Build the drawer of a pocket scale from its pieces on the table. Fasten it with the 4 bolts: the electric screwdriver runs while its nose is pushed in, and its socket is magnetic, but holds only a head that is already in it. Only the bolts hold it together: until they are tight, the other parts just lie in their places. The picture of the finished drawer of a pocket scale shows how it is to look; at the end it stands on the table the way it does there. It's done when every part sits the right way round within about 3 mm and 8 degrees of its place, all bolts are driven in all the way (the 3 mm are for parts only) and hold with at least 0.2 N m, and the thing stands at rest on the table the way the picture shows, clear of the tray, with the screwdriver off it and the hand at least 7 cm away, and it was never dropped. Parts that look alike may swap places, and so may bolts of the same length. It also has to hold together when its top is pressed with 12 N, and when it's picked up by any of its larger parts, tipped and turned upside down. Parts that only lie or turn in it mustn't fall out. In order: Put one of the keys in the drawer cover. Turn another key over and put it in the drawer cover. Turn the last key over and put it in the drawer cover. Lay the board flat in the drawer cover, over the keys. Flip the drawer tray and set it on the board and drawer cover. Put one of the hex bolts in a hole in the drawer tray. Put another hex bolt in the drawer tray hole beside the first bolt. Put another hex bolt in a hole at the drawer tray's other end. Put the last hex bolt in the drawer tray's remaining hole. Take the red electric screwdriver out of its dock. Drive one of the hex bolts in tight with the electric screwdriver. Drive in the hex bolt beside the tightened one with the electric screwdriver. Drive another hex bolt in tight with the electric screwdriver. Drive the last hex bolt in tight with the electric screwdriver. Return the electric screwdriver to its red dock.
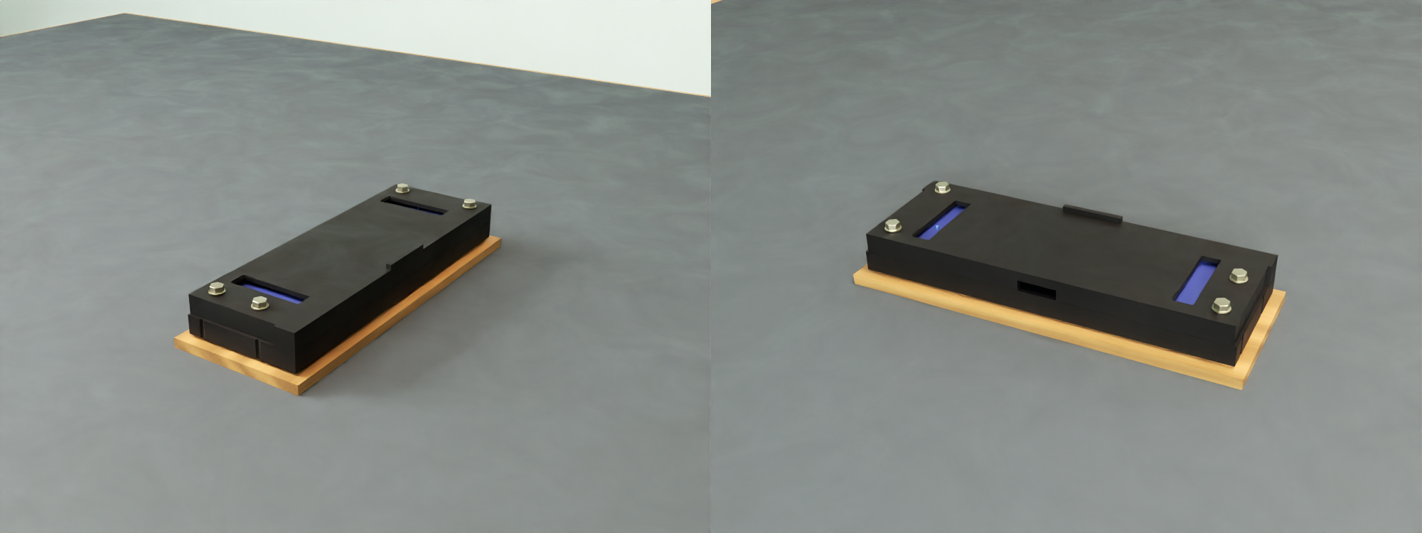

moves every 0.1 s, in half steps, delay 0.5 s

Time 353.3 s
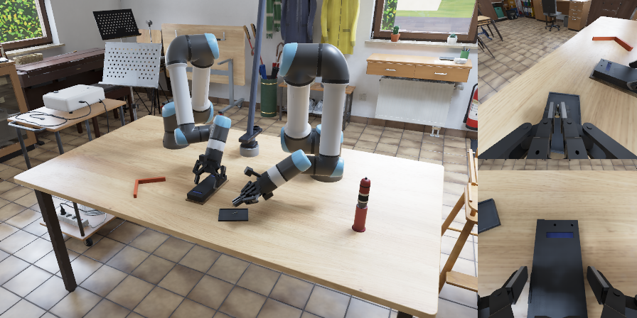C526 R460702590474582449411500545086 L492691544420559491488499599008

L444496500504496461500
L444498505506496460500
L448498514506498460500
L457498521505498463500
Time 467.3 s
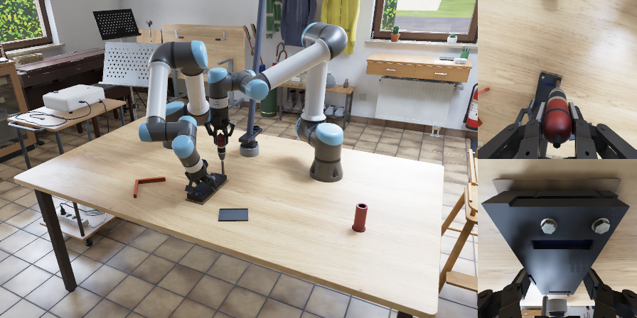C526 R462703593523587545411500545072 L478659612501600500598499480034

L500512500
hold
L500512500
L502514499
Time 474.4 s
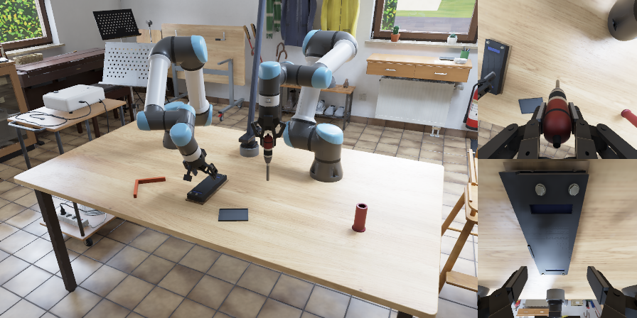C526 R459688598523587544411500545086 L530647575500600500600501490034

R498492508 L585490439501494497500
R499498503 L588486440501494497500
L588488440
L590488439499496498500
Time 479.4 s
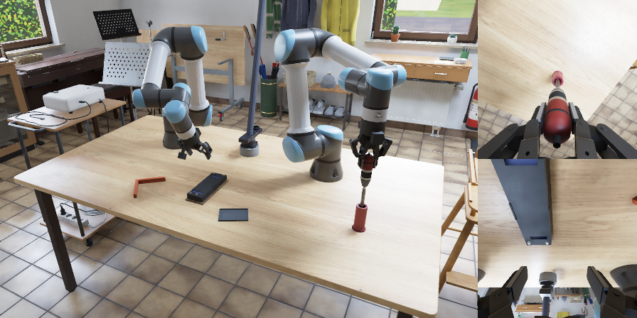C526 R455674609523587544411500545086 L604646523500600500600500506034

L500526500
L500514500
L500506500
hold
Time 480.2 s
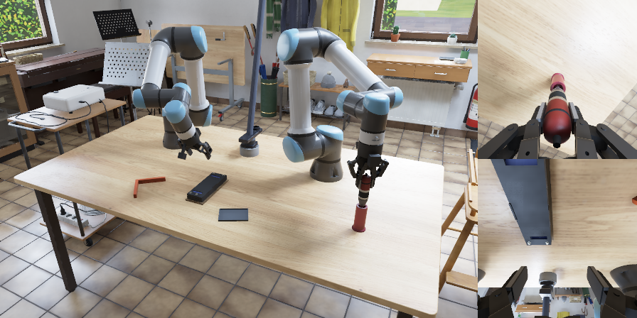C526 R455674609523587544411500545086 L604662522500600500600500506034

L500500500
L500502500
L499504503
L499506503
L499508503
L499510503501500502500
L501510502
L500510500
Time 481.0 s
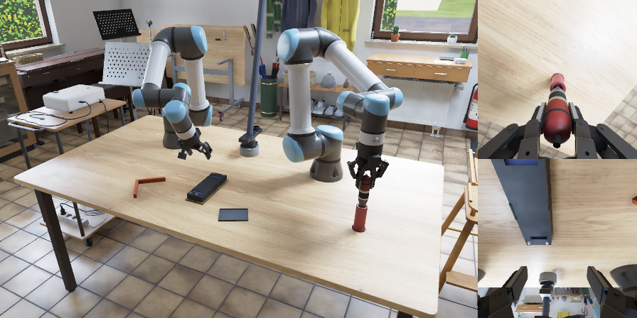C526 R455674609523587545411500545086 L604663522500600500600500506034

L498510501
L496512502
L498498501
hold
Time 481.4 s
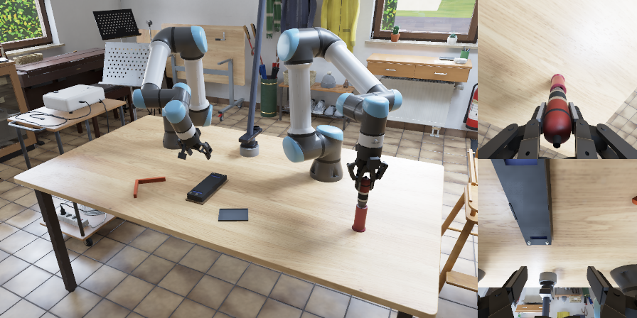C526 R455674609523587545411500545086 L604665523500600501600500506034

hold
hold
hold
hold
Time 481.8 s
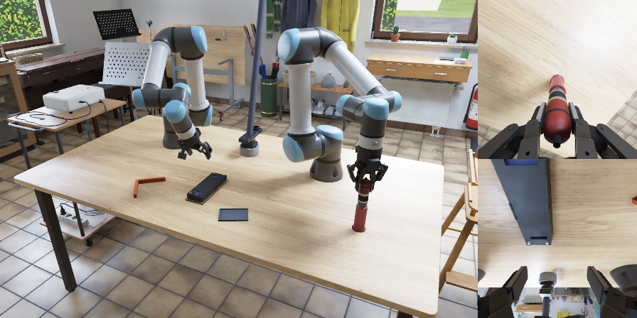C526 R455674609523587544411500545086 L604666523501600501600499506034

hold
hold
L497498499501500502528
L496500500
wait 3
L500496500
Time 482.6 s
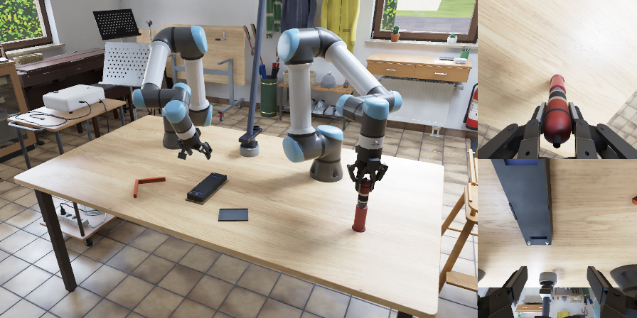C526 R455674609523587545411500545086 L604666523500600500600500506034

L501488502
L501474502
L501464502
L500452500
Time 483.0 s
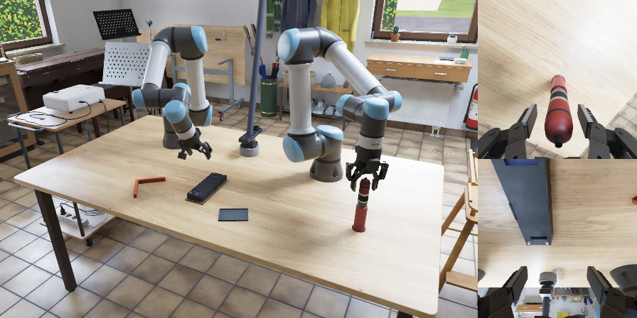C526 R455674609523587545411500545086 L603666523500600501600500506062

L498440501
L498438501
L499446498
L501460497
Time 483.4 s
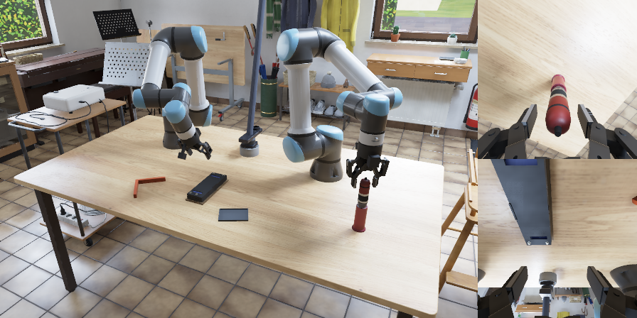C526 R455674609523587545411500545086 L603662523500600501600500506062

L503474496
L504486498
hold
hold
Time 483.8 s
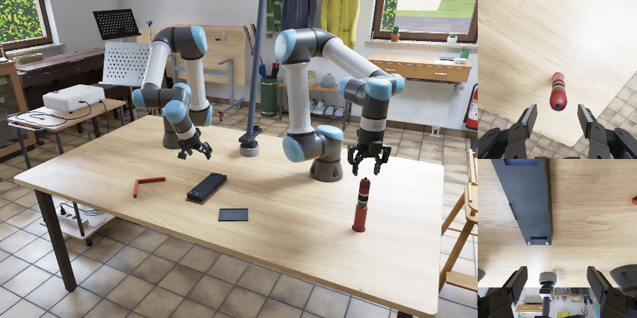C526 R455674609523587545411500545086 L603648523500600500600500506062

hold
hold
hold
hold
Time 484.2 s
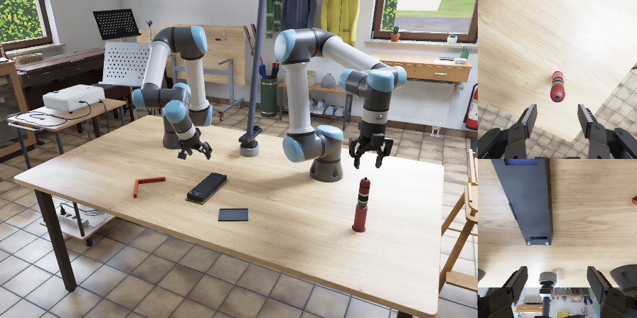C526 R455674609523587545411500545086 L604644523500600501600500506062

hold
hold
hold
hold
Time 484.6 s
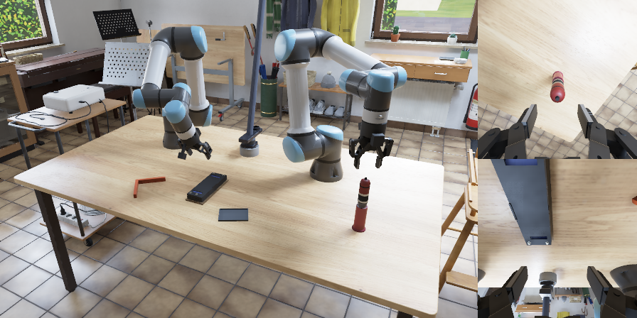C526 R455674609523587544411500545086 L604645523500600501600500506062

hold
hold
hold
hold
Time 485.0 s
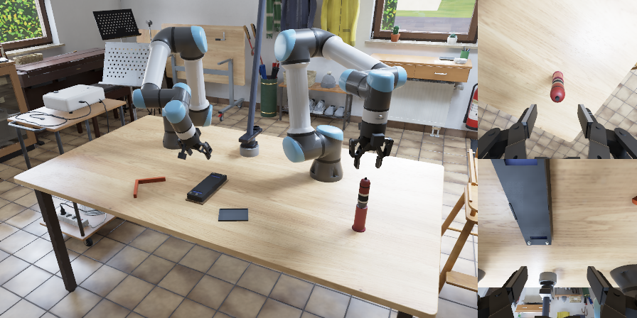C526 R455674609523587544411500545086 L604645523500600501600500506062

done
